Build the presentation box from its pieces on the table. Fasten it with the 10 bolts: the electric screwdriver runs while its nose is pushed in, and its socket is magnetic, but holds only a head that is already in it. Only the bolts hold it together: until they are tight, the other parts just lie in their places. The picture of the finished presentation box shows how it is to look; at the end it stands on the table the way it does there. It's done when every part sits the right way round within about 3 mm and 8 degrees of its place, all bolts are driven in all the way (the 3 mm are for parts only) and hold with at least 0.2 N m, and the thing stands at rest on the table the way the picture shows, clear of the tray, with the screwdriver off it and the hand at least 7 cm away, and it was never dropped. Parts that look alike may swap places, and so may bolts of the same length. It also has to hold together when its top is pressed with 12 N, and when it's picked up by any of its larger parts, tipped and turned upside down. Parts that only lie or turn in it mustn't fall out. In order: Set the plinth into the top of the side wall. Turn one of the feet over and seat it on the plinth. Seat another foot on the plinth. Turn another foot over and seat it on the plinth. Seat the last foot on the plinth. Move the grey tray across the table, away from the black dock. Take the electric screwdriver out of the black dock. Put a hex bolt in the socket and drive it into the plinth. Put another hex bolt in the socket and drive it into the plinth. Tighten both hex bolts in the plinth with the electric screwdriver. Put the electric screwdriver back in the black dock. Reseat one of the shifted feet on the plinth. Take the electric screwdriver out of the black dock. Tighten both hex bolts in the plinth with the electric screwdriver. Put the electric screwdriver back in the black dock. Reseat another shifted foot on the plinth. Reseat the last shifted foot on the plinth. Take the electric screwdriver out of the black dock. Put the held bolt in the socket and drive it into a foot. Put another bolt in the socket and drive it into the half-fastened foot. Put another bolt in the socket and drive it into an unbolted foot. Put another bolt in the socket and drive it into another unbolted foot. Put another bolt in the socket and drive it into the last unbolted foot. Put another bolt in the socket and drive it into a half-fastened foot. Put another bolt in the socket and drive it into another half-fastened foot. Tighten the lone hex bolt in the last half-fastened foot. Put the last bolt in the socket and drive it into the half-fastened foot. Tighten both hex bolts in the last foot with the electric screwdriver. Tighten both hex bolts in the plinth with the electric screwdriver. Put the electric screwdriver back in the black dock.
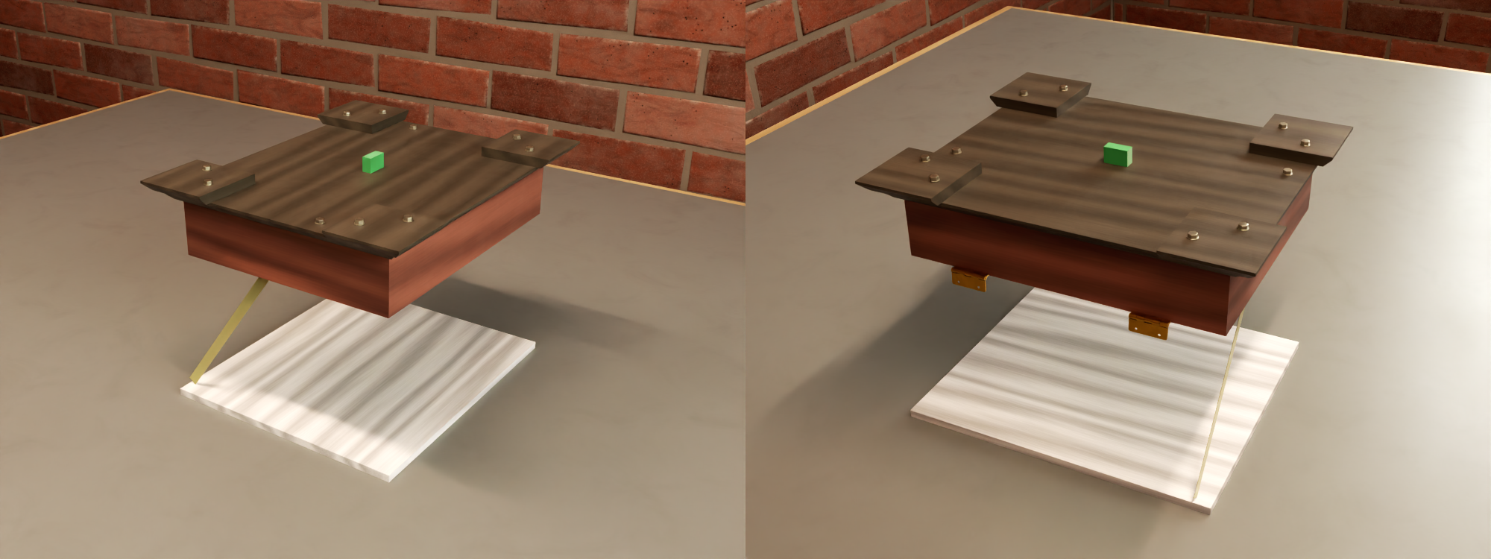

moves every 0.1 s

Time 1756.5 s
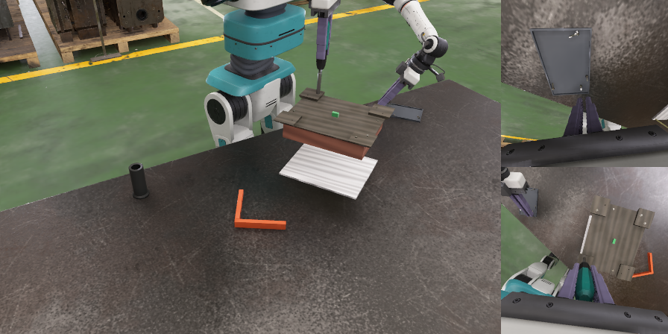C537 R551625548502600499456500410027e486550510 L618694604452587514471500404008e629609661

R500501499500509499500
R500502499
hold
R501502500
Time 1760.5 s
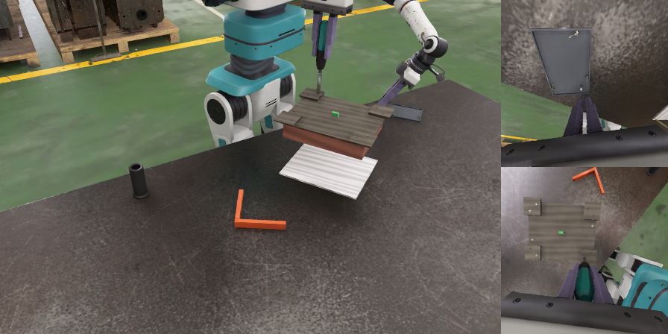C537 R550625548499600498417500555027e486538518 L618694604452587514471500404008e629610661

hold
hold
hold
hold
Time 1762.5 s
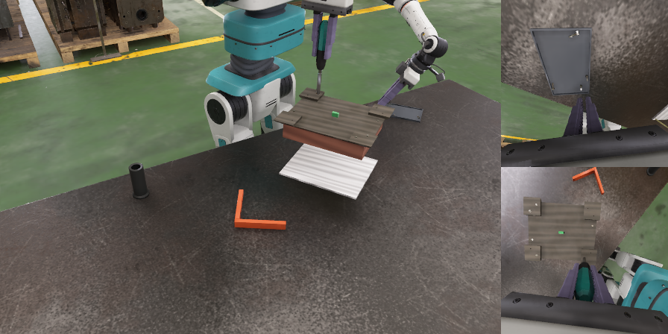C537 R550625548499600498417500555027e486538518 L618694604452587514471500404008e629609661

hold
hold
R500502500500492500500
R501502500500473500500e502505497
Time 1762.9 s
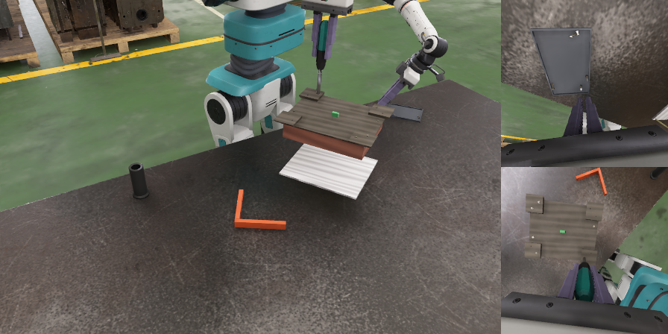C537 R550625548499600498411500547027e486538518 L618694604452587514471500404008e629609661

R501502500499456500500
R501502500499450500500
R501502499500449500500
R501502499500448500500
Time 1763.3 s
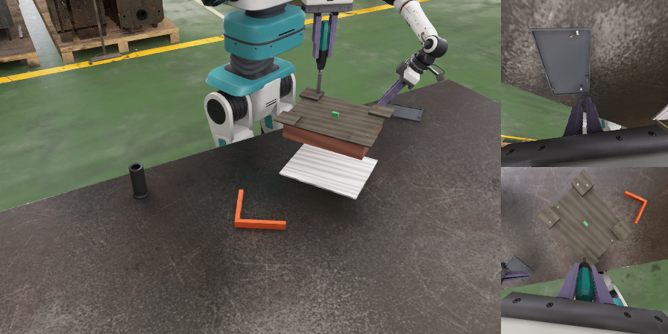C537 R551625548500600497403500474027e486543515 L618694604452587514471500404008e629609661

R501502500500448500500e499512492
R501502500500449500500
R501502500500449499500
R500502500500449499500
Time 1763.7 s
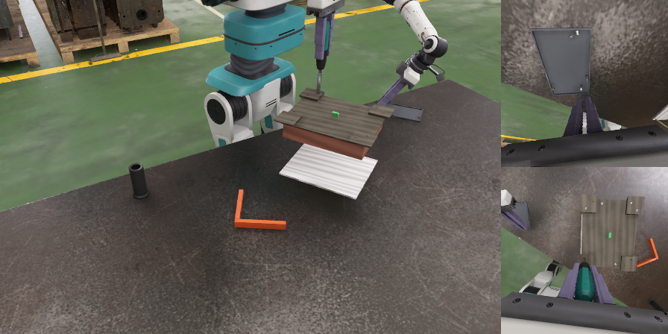C537 R551625547502600499450500414027e486549511 L618694604452587514471500404008e629609661

R500502501499449499500e499510495
R500502501499449500500
R500502500500448500500
R500502500500448500500
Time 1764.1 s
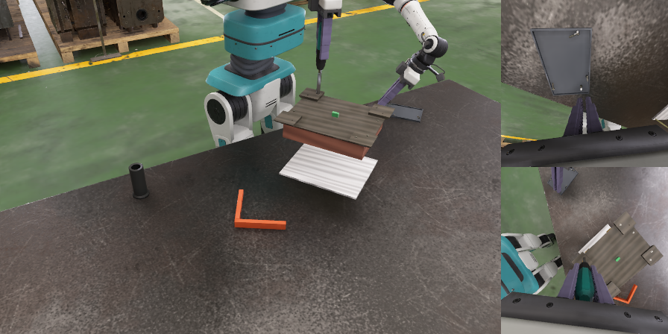C537 R551625548503600500525500403027e485554509 L618694604452587514471500404008e629609661

R500502500500449500500e501510496
R500502501500449500500
R499502501500449500500
R499503500500449500500e502510497
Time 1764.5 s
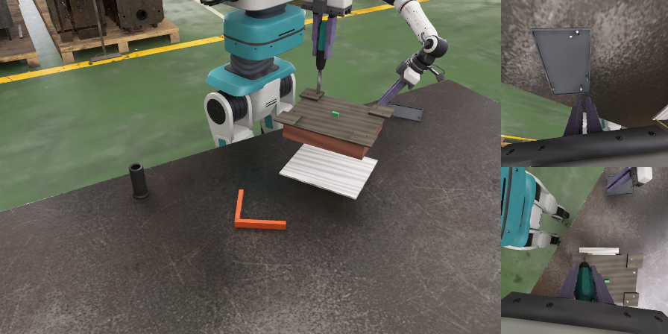C537 R551625548501600502585500448027e486559507 L618694604452587514471500404008e629610661

R499502500500457500500
R499502500500476500500
hold
hold
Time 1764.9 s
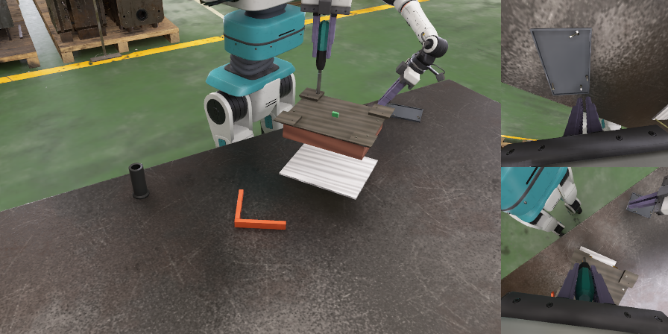C537 R551625548501600502597500476027e487561506 L618694604452587514471500404008e629610662

R500502500
hold
R500501500
R500500500
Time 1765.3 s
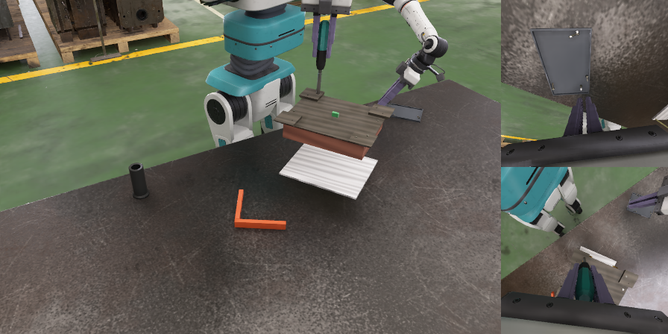C537 R551625548501600502597500476027e487561506 L618694604452587514471500404008e629610662

R500500500
hold
hold
hold
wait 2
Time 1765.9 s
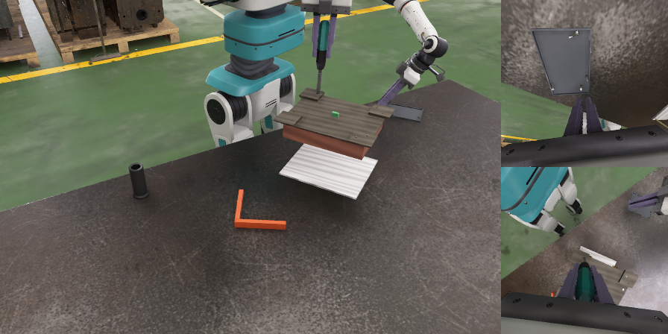C537 R551625548501600502597500476027e487561507 L618694604452587514471500404008e629610662

hold
hold
hold
hold
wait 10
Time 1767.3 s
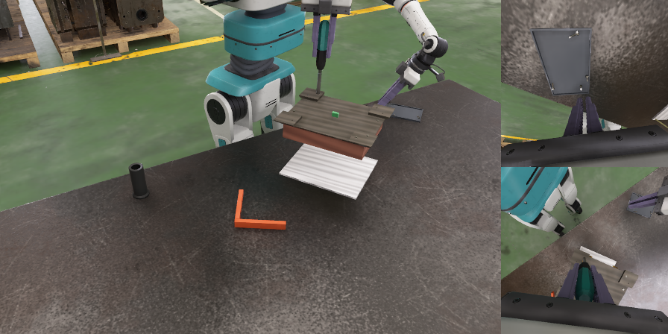C537 R551625548501600502597500476027e487561507 L618694604452587514471500404008e629610662

hold
hold
hold
hold
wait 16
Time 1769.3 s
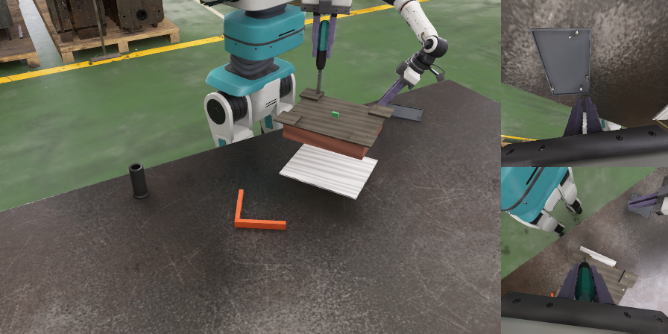C537 R551625548501600502597500476027e487561507 L618694604452587514471500404008e629610662

hold
hold
hold
hold
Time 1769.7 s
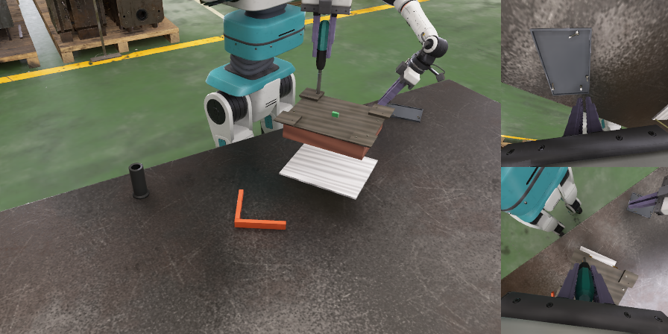C537 R551625548501600502597500476027e487561507 L618694604452587514471500404008e629610662

hold
hold
hold
hold
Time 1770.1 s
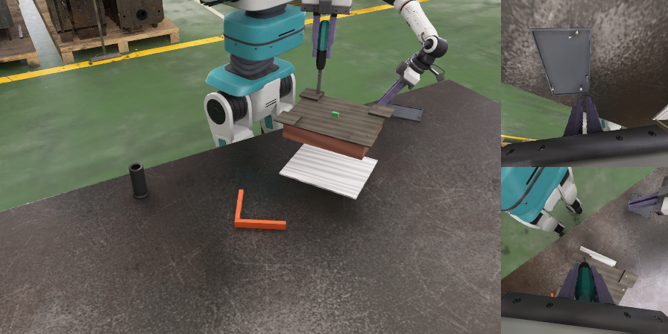C537 R551625548501600502597500476027e487561507 L618694604452587514471500404008e629610662

hold
hold
hold
hold
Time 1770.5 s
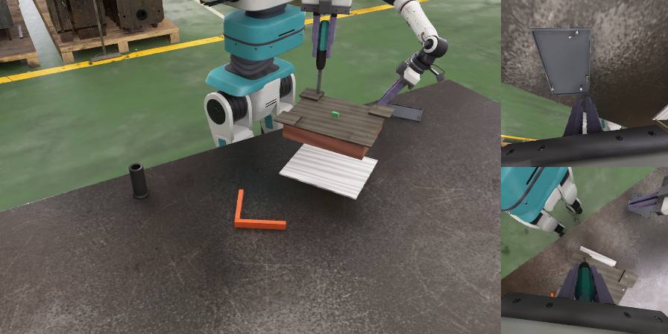C537 R551625548501600502597500476027e487561507 L618694604452587514471500404008e629610662

hold
hold
hold
hold
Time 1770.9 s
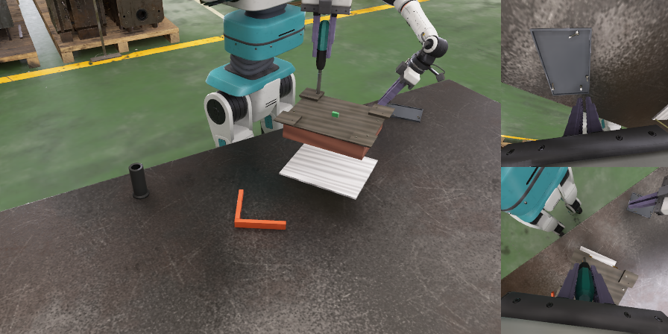C537 R551625548501600502597500476027e487561507 L618694604452587514471500404008e629610662

hold
hold
hold
hold
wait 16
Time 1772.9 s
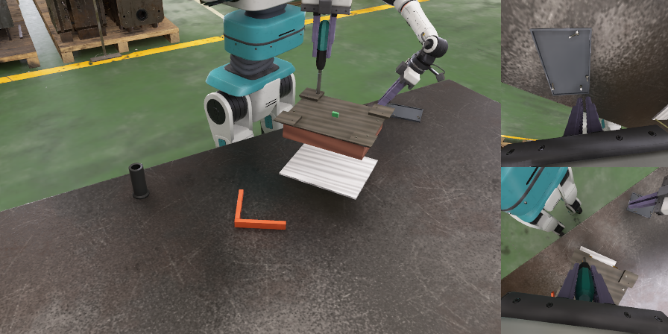C537 R551625548501600502597500476027e487561507 L618694604452587514471500404008e629610662

hold
hold
hold
hold
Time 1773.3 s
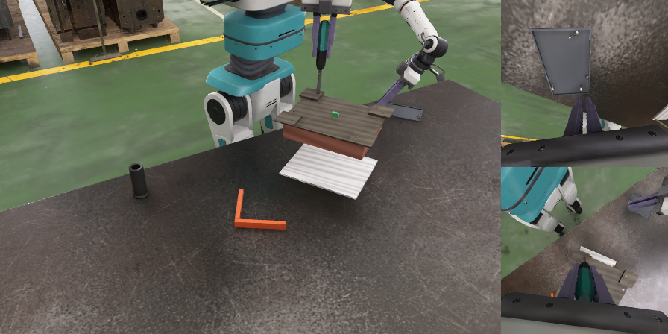C537 R551625548501600502597500476027e487561507 L618694604452587514471500404008e629610662

hold
hold
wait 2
L501501500499501499500
L502502501498502496500
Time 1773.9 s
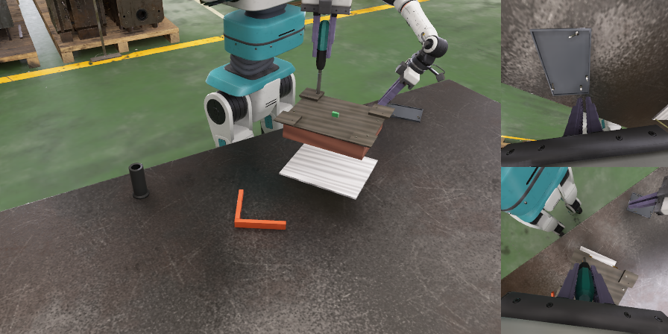C537 R551625548501600502597500476027e487561507 L618694604453587514471500404008e629610662

L504505501497504492500
L506507500495507489500
L506508501495508487500
L506508501496508487500e502492508
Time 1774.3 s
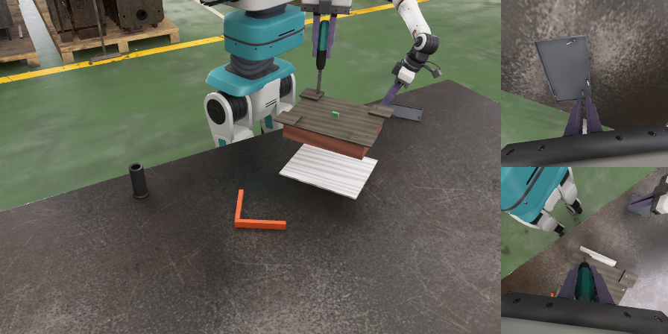C537 R551625548501600502597500476027e487561507 L620697605468594512462499408008e629608666

L505508501497506491500
L503507500498503495500
L501507501
L500505500
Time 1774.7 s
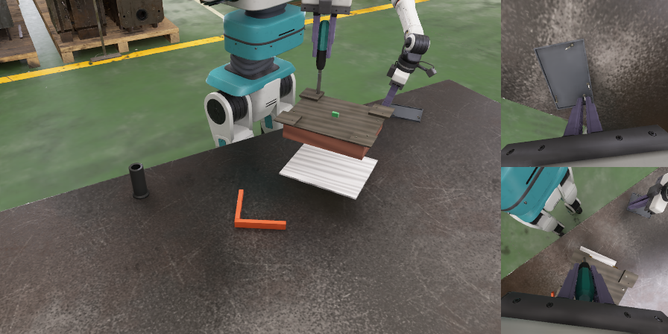C537 R551625548501600502597500476027e487561507 L622700605478597511457500410008e630607667

L500503500
hold
hold
hold
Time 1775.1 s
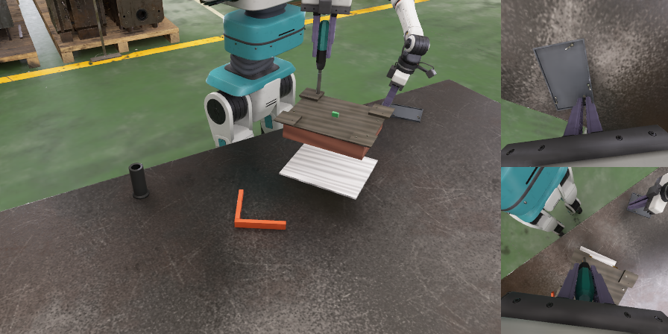C537 R551625548501600502597500476027e487561507 L622701605478597511457500410008e630607667

hold
L500501500500500500503
L500501500500500500503
L500501500500500500503
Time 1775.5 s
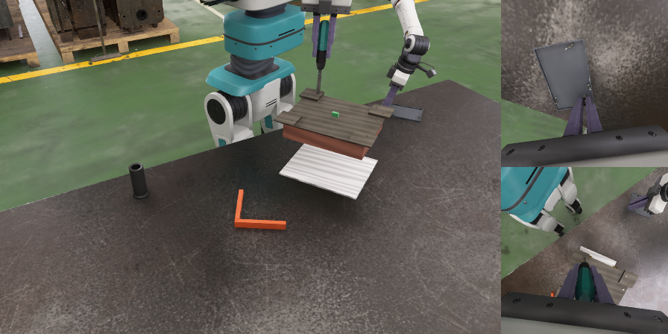C537 R551625548501600502597500476027e487561507 L622701605478597511457500410008e630607667

L500501500500500500503
L500501500500500500503
L500501500500500500496
hold
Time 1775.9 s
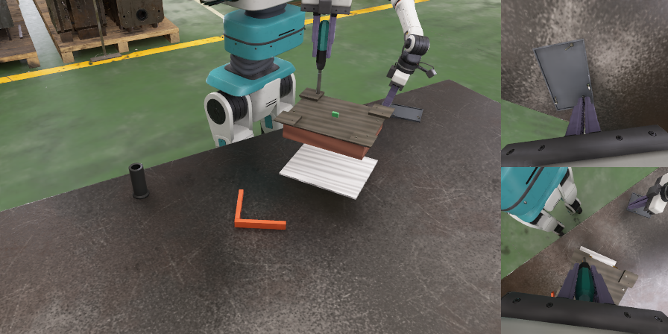C537 R551625548501600502597500476027e487561506 L622701605478597510457500410004e630607667

hold
hold
hold
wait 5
L501501500499500498500
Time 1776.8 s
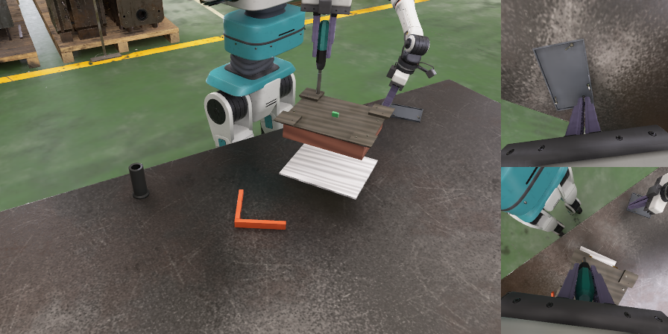C537 R551625548501600502597500476027e487561506 L622701605478597510457500410004e630607667

L501501499498500496500
L503502499497500492500
L504502499494500487495
L503503499494500487500
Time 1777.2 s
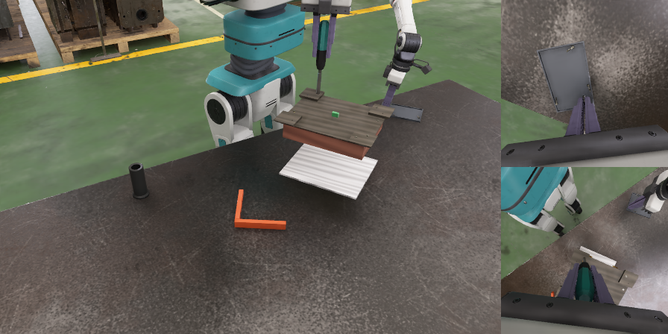C537 R551625548501600502597500476027e487561506 L622701605491599505457500410004e630606671

L501503499495500490500
L500502499497500495500
L500502499499500499500
hold
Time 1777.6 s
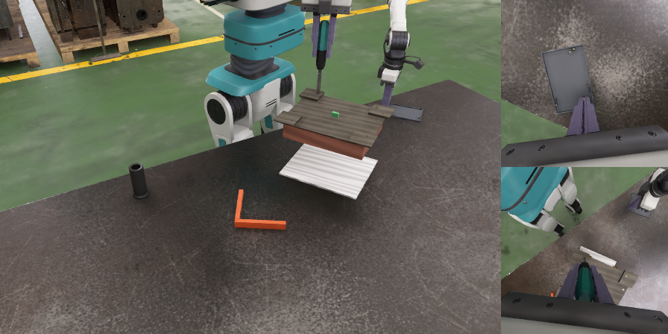C537 R551625548501600502597500476027e487561506 L623702604500600500457500410002e630606673

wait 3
L501500500
L501497500
L500491501
L499486501
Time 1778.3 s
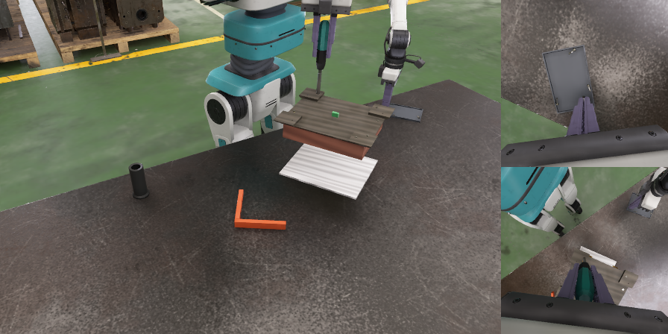C537 R551625548501600502597500476027e487561506 L623700605500600500457500410002e630605674

L497484497498503502500
L494484492496508504500
L491484486492514506500
L487484480488519509500
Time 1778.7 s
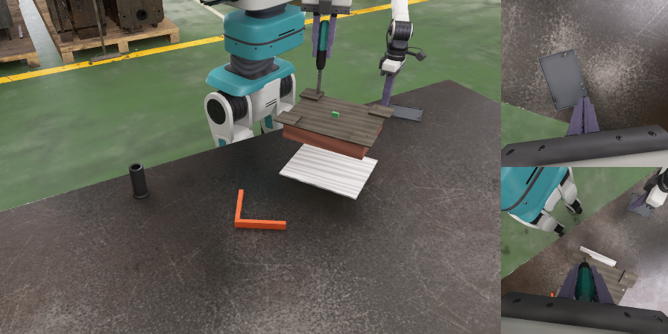C537 R551625548501600502597500476027e487561507 L620693601494600494446491416002e630603677

L485484477485521509500
L484483477484522508500
L483483477483522507500
L484483478482521507500
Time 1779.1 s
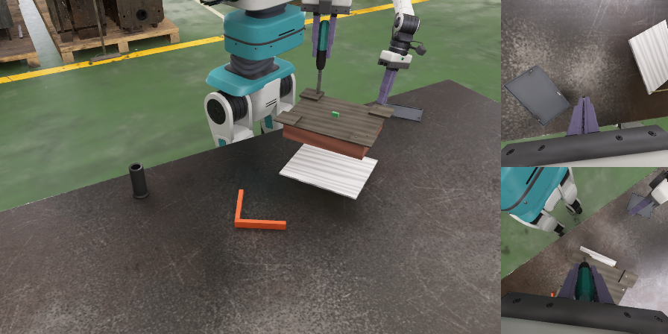C537 R551625548501600502597500476027e487561507 L613685591477594475425466443002e630602680

L485482478480521506500
L485481478479520504500
L484481479479519503500
L483481479478519502500
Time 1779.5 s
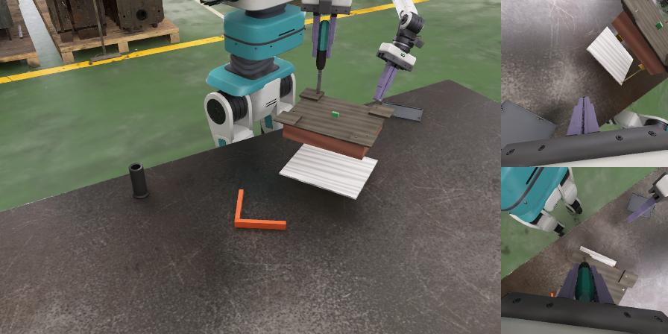C537 R551625548501600502597500476027e487561507 L606677582460581458416449481002e628605683

L484481479477518501500
L485481479476517500500
L485480479475515500500
L484480478475514499500
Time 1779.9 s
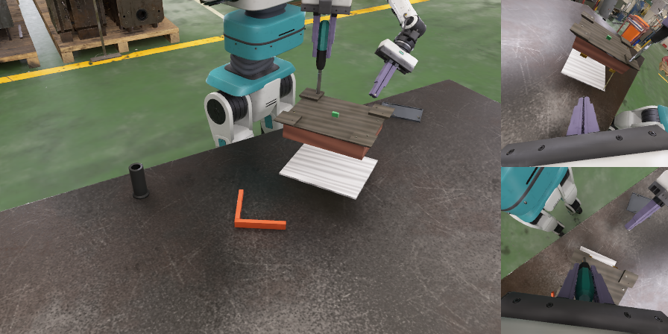C537 R551625548501600502597500476027e487561507 L599668572446563444417449522002e627611683

L485479479474513498500
L486479480474512498500
L485479480473511497500
L485479480472509496500
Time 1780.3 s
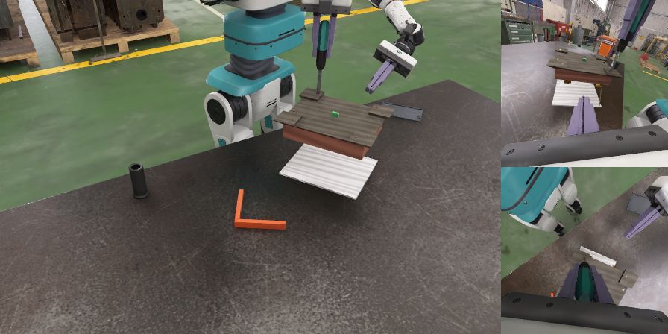C537 R551625548501600502597500476027e487561507 L593659563436540434423468555002e623620681

L486480480473507496500e489522491
L487481481474505496500
L490485485480504497500
L492491491487502498500
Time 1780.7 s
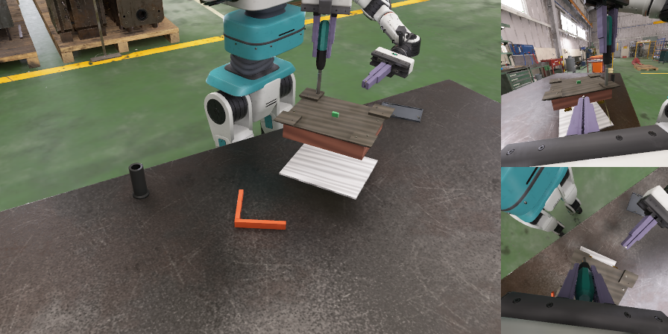C537 R551625548501600502597500476027e487561507 L587651555432517429427495569002e618629676

L496495495493501499500
hold
L500500500
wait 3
R500499500
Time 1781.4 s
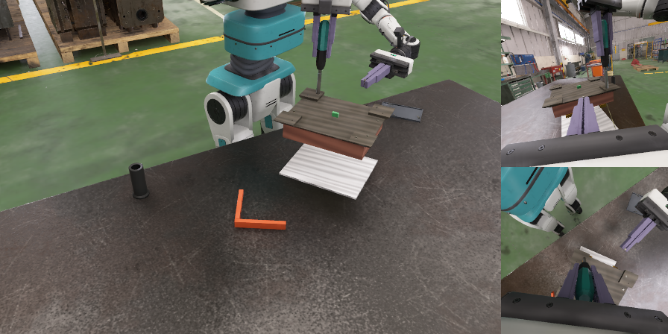C537 R551625548501600502597500476027e487561507 L586650554431514429428500569002e617631675

R500498500
R500496500
R500493500
R500490500
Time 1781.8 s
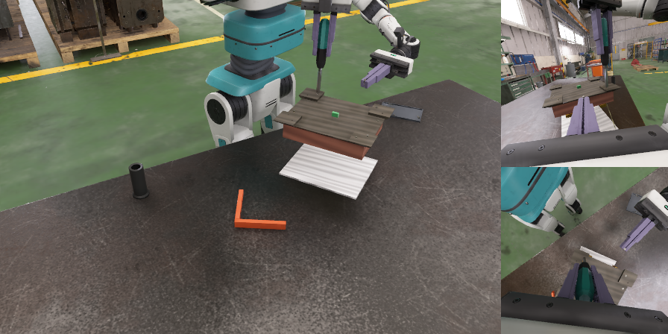C537 R551624548501600502597500476027e487560507 L586650554431514429428500569002e617631675

R500489501
R503487501500505500500
R507487501500511500500
R513488503500521500500
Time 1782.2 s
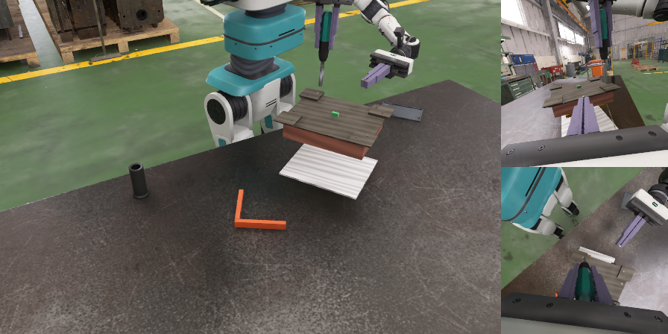C537 R553618549501600502593500464027e488558508 L586650554431514429428500569002e617631675

R519490504499531500500e515485510
R523492504499539500500
R526492504500545500500
R527493505500547500500e521484516
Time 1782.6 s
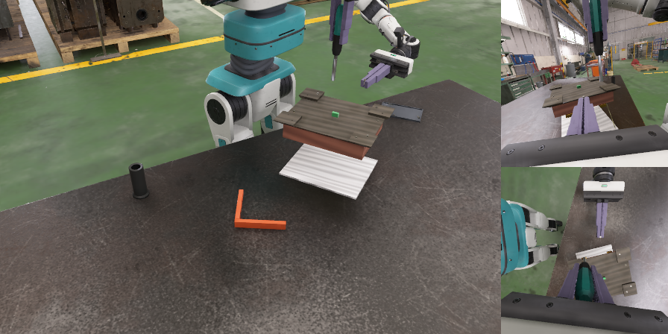C537 R564615550501600501554501416027e496552513 L586650554431514429428500569002e617631675

R528493506499547500500
R528493506499547499500
R528493505499547499500
R527494505499547499500e519486521
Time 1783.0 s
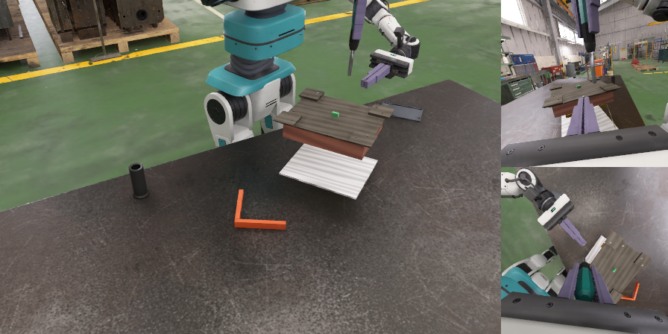C537 R576612553501600499485499401027e506545521 L586650554431514429428500569002e617631675

R526494506499546499500
R522497506500539498500
R518501504500531498500
R512503501500520499500
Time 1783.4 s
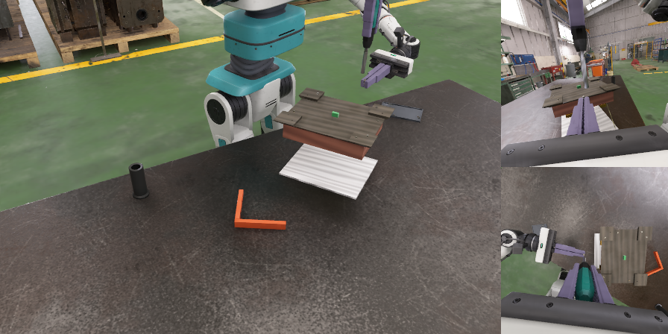C537 R585612555502600498436500423027e513542529 L586650554431514429428500569002e617631675

R506503501500510500500
hold
R500500500
hold
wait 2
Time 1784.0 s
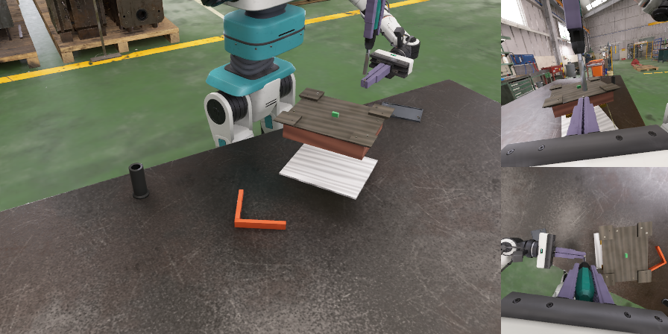C537 R586613555502600498432500427027e515542530 L586650554431514429428500569002e617631675

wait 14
R501501500
R501503499
R502505498
R502507498
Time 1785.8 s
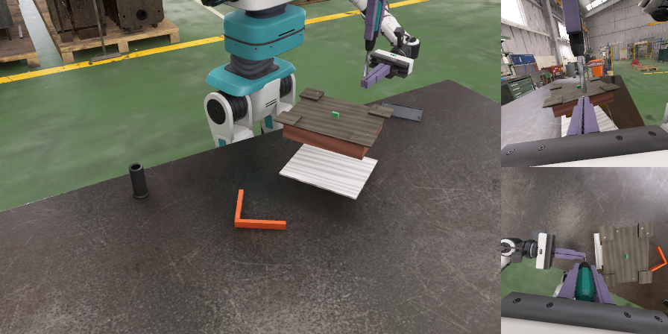C537 R586614554502600498432500427027e515543530 L586650554431514429428500569002e617631675

R501507498
R501505499
R501504500
R500505500 L500499500
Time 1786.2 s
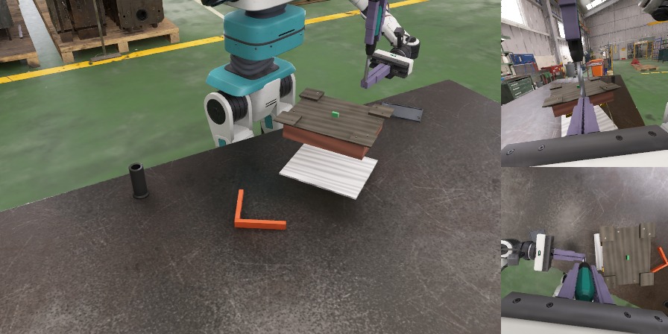C537 R587617554502600498432500427027e516544529 L586650554431514429428500569002e617631675

R500505500 L500497500499500500500
R499504499
R499504499
hold
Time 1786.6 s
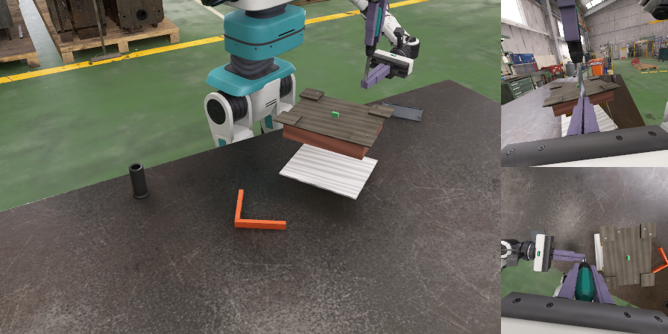C537 R587618554502600498432500427027e516544529 L586650554431514429428500569002e617631675

hold
hold
R500502501
R500500500
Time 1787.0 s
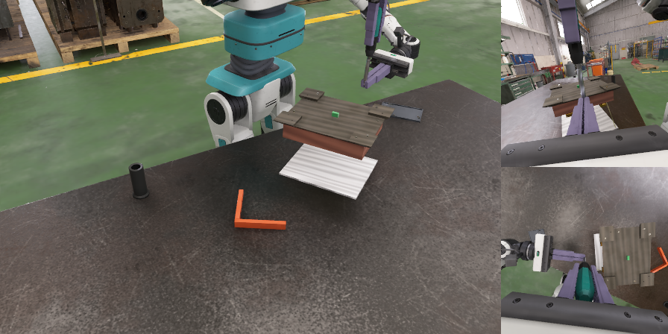C537 R587618554501600498432499427027e516544529 L586650554431514429428500569001e617631675

R500498500
R500497500
hold
R500499501
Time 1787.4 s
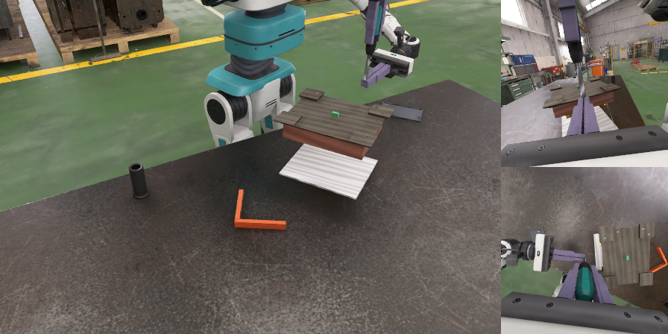C537 R587617554501600498432499427027e516544529 L586649554431514429428500569002e617631675

hold
L500501500
hold
hold
R500499500
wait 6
L500501500500500500514
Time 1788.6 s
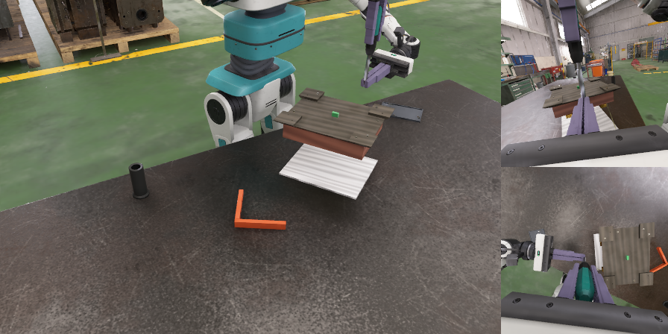C537 R586617554501600498432499427027e516544529 L586650554431513429428500569002e617631675

L500501500500500500511
hold
hold
hold
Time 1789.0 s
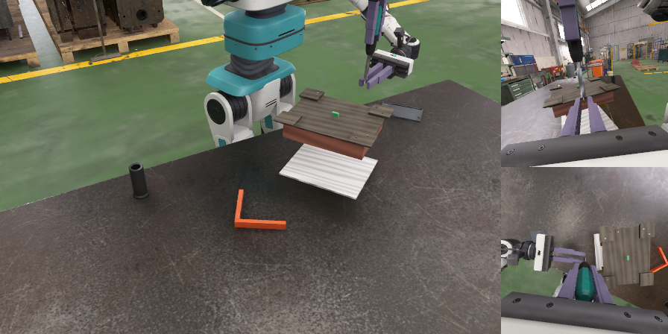C537 R587617554502600498432500427027e516544529 L586650554431513429428500569015e617631675

hold
R500498500
R500496500 L502499502
R500493500 L505501505502500500500
